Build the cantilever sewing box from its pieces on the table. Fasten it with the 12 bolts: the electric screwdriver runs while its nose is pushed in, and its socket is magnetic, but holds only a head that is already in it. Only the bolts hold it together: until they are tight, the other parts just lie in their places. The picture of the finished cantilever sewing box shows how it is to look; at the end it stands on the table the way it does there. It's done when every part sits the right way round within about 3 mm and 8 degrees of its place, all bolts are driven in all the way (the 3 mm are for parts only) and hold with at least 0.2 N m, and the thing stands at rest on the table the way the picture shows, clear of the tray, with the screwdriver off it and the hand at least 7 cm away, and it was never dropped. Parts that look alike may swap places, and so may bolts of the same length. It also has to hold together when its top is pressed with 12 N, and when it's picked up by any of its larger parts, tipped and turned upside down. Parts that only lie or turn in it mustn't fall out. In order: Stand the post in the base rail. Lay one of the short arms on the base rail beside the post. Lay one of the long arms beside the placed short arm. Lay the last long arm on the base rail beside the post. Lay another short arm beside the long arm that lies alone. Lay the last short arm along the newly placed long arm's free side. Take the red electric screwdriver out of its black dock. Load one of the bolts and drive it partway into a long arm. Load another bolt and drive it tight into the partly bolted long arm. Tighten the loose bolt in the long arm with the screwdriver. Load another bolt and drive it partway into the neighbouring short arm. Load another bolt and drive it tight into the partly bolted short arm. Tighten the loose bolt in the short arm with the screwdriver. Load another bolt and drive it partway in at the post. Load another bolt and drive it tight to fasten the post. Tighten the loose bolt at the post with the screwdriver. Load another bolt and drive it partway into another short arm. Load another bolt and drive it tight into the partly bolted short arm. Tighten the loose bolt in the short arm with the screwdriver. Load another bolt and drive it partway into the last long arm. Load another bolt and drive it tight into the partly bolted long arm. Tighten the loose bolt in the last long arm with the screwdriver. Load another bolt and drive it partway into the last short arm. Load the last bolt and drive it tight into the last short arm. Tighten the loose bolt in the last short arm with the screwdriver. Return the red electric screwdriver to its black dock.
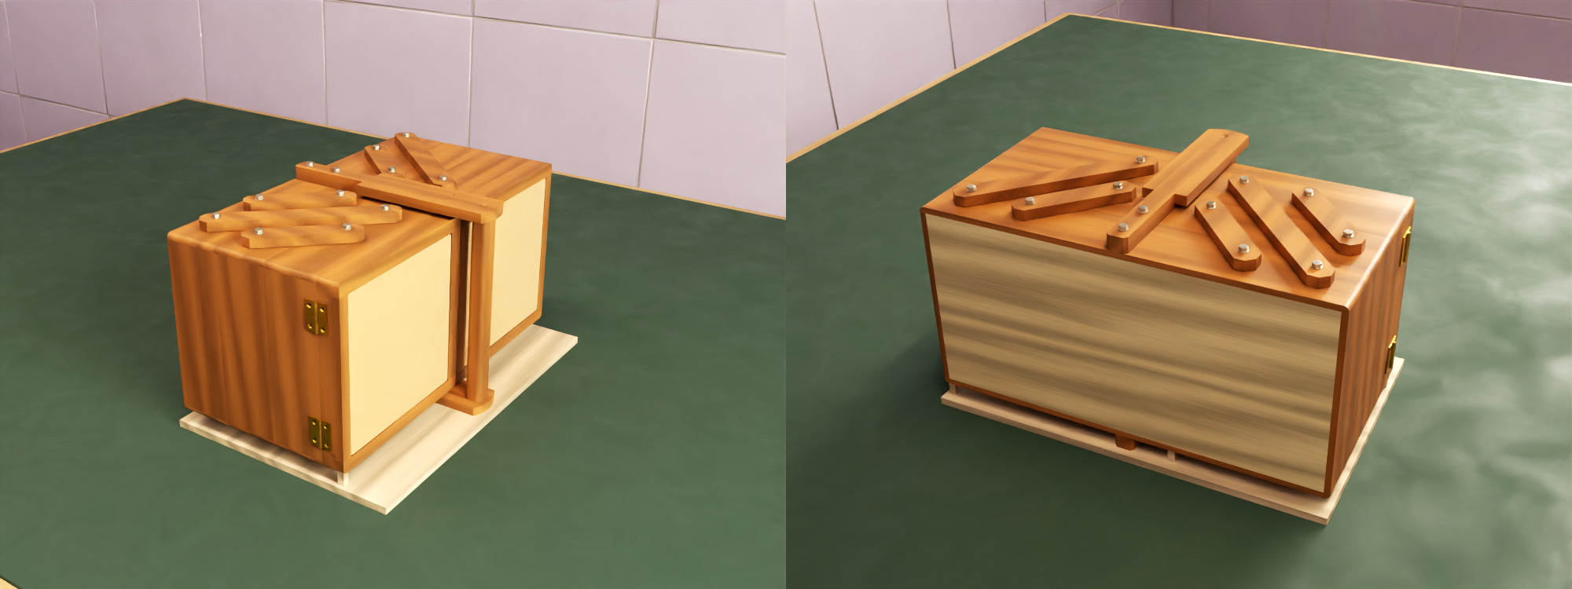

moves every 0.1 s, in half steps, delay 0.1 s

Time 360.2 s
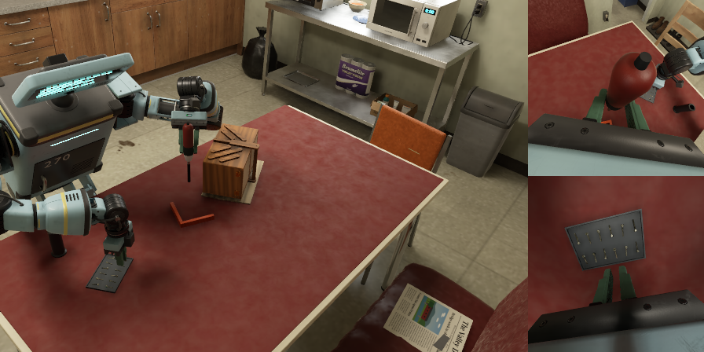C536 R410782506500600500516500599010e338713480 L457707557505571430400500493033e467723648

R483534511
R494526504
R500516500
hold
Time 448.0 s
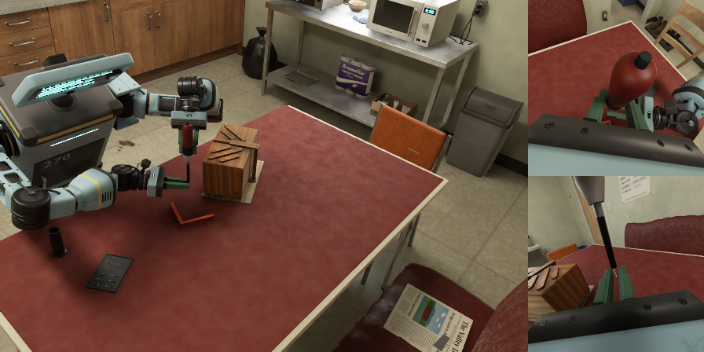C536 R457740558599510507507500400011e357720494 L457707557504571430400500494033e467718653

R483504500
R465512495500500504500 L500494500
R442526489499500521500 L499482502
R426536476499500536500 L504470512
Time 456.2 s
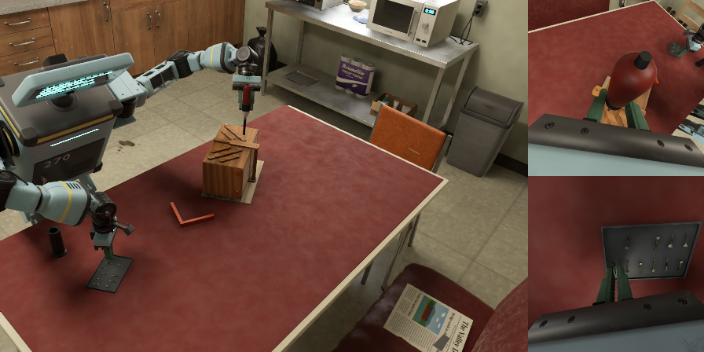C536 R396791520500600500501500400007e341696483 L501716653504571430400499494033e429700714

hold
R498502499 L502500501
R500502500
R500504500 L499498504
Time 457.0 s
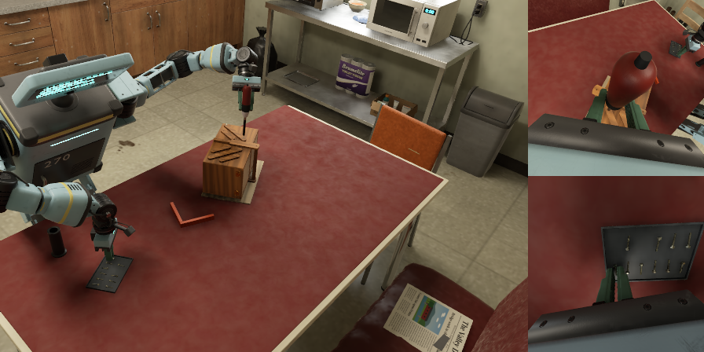C536 R396793520500600500502500400007e342697483 L501716653504571430400500494033e428700715

R497502501 L501498498
R497502501 L503498499
R498502499 L504498500
R500504500 L502500501
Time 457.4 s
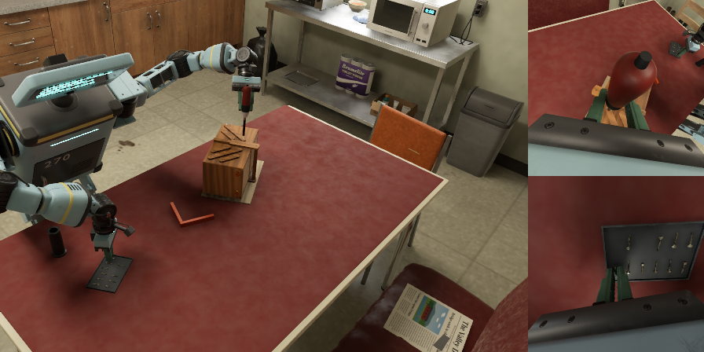C536 R396793520500600500502500400007e342697483 L501716653504571430400499494033e429700714

R500506500 L497500503
R500508500 L497500503
hold
R500510500 L500500500
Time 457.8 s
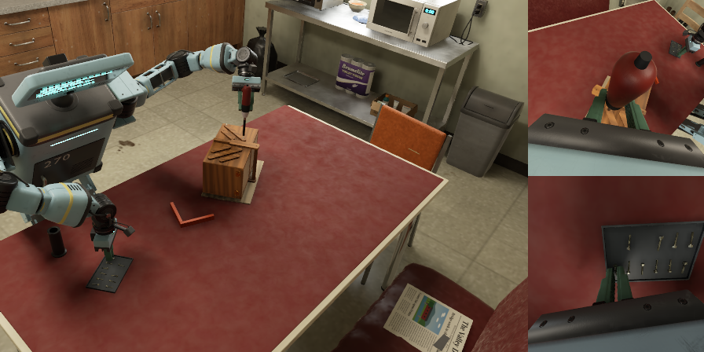C536 R396793520500600500502500400007e342697483 L501717653504571430400500494033e428700715

hold
hold
R500502500
hold
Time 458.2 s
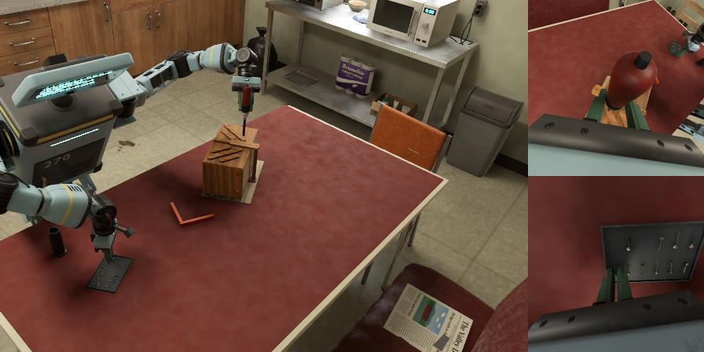C536 R395794520500600500502500400006e342697483 L501717653504571430400500494033e428700715

hold
hold
hold
hold
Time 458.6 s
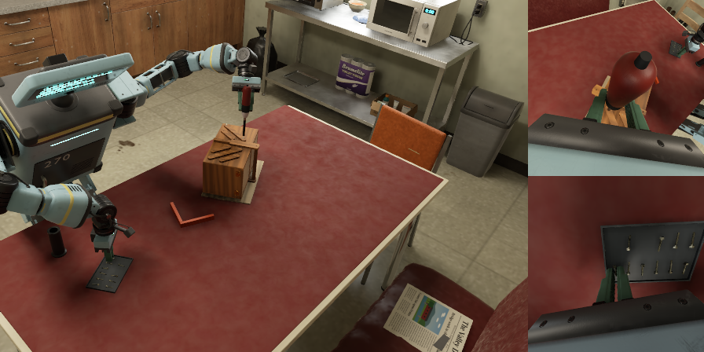C536 R395794520500600500502500400007e342697483 L501717653504571429400500494033e428700715

hold
hold
hold
hold
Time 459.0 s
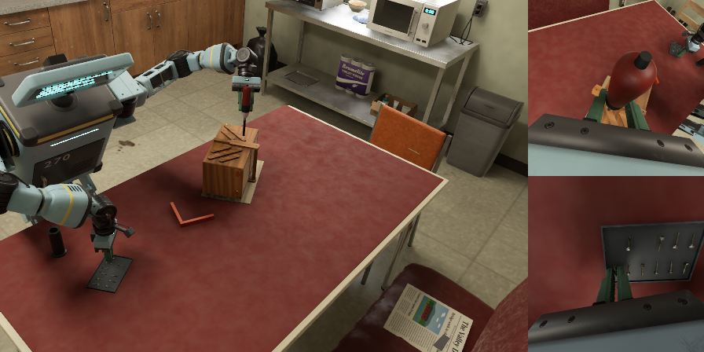C536 R395794520500600500502500400007e342697483 L501717653504571429400500494033e428700715

hold
hold
hold
hold
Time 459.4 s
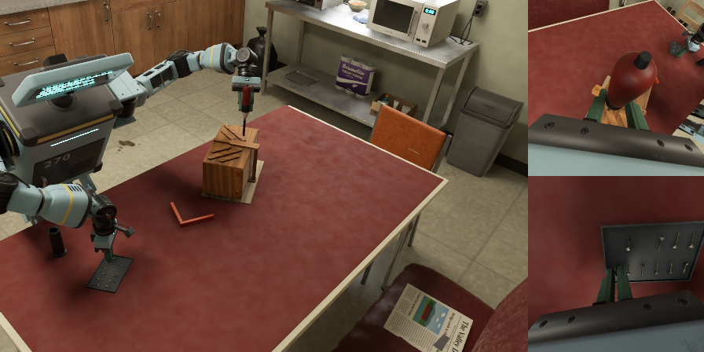C536 R395794520500600500502500400007e342697483 L501717653504571429400500494033e428700715

hold
hold
hold
hold
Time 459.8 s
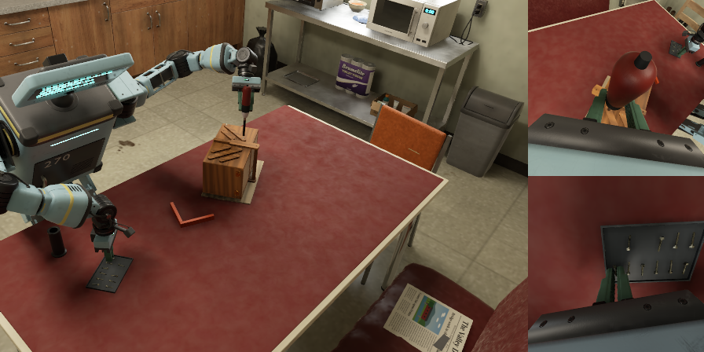C536 R395794520500600500502500400007e342697483 L501717653504571429400500494033e428700715

hold
hold
hold
hold
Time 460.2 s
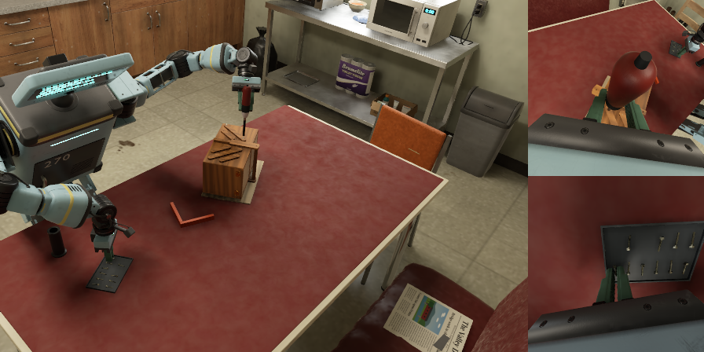C536 R395794520500600500502500400007e342697483 L501717653504571429400500494033e428700715

hold
hold
hold
hold
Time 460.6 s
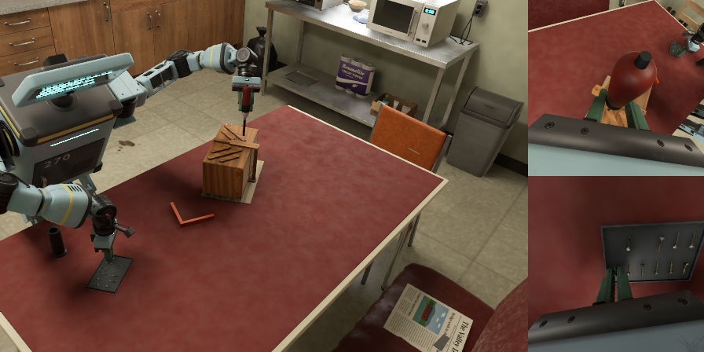C536 R395794520500600500502500400007e342697483 L501717653504571429400500494033e428700715

hold
hold
hold
hold
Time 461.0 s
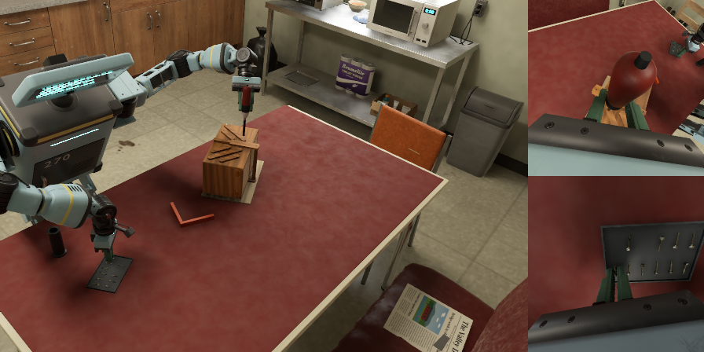C536 R395794520500600500502500400007e342697483 L501717653504571429400500494033e428700715

R500502500500500500494 L500500500
L500504500
L500506500
L500506500
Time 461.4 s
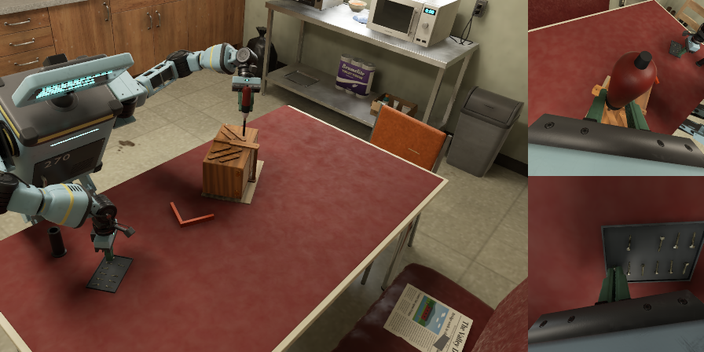C536 R395794520500600500502500400002e342698483 L501717653504571430400500494033e428700715

L500506500
L500506500
R500498500 L500504500
R498488499
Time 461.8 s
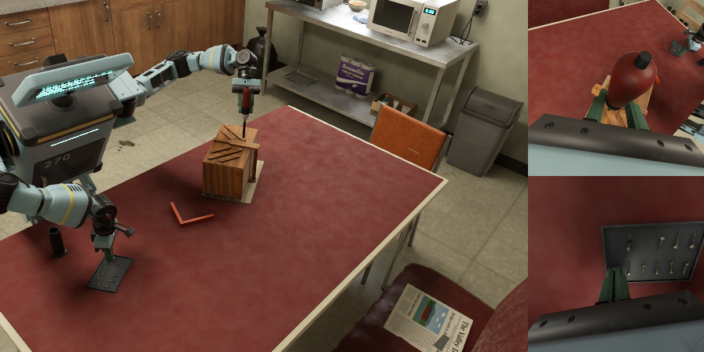C536 R395794520500600500502500400002e342698483 L501719653504571429400499494033e428700715

R504470501500500496500e491476501 L498502499
R521450508501500481500
R538438519503498469500 L499502502
R560440533504498456500 L501502503
